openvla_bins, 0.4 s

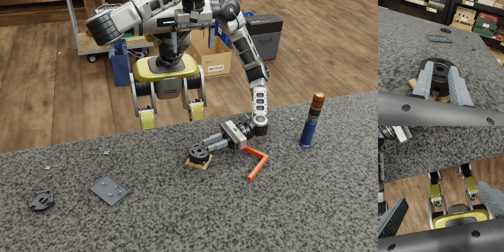R 12 -261 1083, 0 77 64, -97 16 -19, 110. L 67 66 1140, -91 32 -27, -41 -59 70, 25. Base. Camera 842, 1 -77 -64

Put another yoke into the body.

128 128 128 128 128 128 255 129 125 126 128 128 128 72 128 128 128
